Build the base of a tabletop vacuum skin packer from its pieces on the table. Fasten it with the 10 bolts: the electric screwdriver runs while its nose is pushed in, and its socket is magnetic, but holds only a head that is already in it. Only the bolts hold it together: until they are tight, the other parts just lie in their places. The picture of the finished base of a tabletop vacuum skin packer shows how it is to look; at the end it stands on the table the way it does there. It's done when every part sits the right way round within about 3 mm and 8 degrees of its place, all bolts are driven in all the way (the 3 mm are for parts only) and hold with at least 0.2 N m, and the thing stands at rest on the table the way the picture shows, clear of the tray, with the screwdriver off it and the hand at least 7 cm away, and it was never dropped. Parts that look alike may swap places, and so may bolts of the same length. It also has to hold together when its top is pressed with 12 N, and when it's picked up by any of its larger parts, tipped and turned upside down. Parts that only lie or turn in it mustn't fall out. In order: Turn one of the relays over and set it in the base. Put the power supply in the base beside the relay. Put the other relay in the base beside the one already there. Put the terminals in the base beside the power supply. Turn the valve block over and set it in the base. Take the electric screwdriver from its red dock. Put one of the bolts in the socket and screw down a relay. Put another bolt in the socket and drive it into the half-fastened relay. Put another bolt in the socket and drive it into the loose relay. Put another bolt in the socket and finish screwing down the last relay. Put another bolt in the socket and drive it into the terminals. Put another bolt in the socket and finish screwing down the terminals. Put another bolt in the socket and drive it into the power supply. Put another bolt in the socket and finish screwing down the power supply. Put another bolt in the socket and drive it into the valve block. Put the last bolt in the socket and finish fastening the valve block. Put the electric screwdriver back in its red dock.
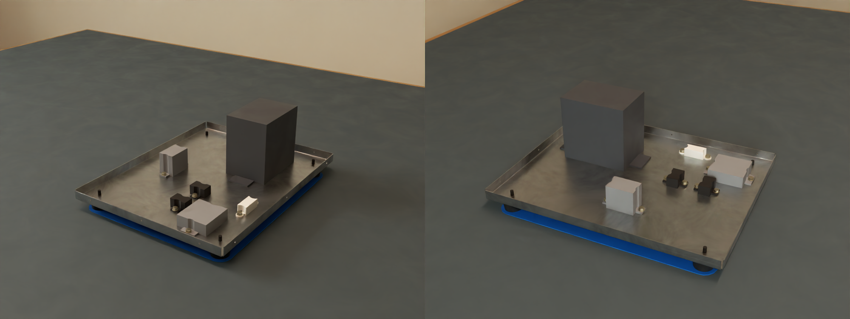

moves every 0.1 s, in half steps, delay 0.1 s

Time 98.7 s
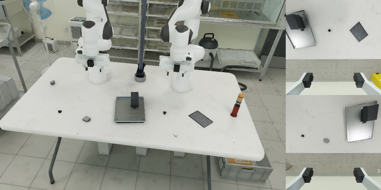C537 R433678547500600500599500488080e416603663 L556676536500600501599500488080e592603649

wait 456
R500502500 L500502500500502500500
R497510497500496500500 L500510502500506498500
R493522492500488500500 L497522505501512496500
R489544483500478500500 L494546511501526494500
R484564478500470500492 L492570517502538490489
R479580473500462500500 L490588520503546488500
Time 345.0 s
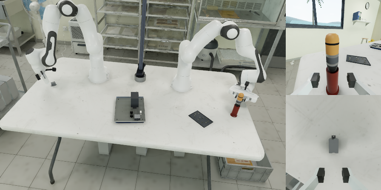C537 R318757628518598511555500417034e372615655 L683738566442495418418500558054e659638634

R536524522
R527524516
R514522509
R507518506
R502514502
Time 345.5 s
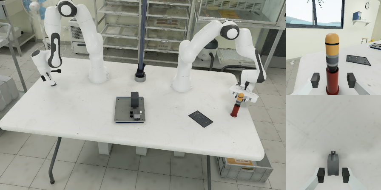C537 R324763632517598511555500417034e371615655 L683738566442495418418500558054e659638634

R500508500500502500466
R500504500
hold
hold
hold
hold
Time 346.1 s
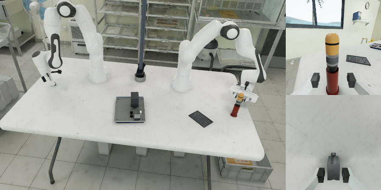C537 R324764632518598511554500416034e369617655 L683738566442495418418500558054e659638634

hold
hold
hold
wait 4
Re513498460
hold
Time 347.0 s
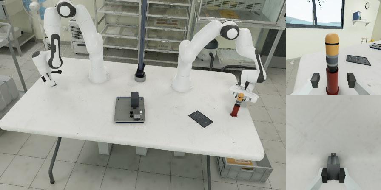C537 R324764632518598511554499416020e370616652 L683738566442495418418500558054e659638634

hold
R500500500 L500498500
hold
R500500500 L500500500
hold
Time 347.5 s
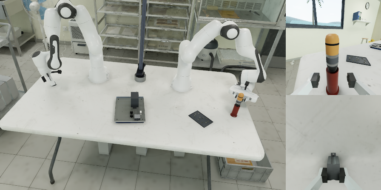C537 R324764632518598511554500416020e370616650 L683738566442495418418500558054e658638634

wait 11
R500496500
R500492498
R502482490500498500500
R503474478500496500500
R504476454500492500500
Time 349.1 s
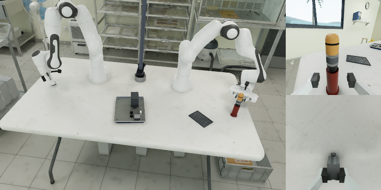C537 R325761630517598511555500417020e372615650 L683738566442495418418500558054e659638634

R508484432500488500500
R514490413500486500500
R517492401500484502500
R519494394500482502500
R521496392498482500500
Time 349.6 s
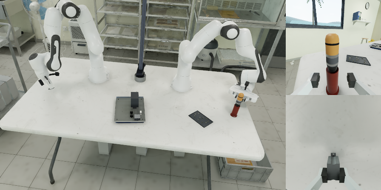C537 R328758606515598514566501425020e376615642 L683738566442495418418500558054e659638634

R525494393498484500500
R533492401498484500500
R549490412498484502500
R566494428498486500500
R583496438498488500500e520496484
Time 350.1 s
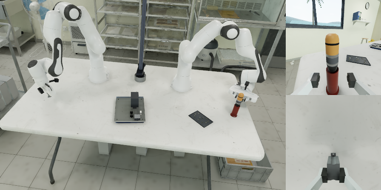C537 R340756581512598515577500436020e378616634 L683738566442495418418500558054e659638634

R592496444500488500500
R598498445500488500500
R595498447498488500500
R593496448498488500500
R591496446500488500500
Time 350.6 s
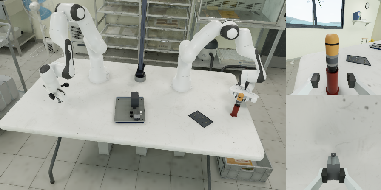C537 R365755566510598515583500444020e385615629 L683738566442495418418500558054e659638634

R593496446500488500500
R594496451500486498500
R595494457498486500500
R597496466498488500500e518504483
R601498479500486500500
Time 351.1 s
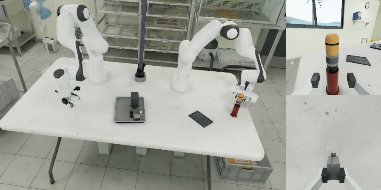C537 R391754554508598516589500455020e392616623 L683738566442495418418500558054e659638634

R604498492500484498500
R606496500500484498500
R606496502500484500500
R608494503500484500500
R607494505500484498500
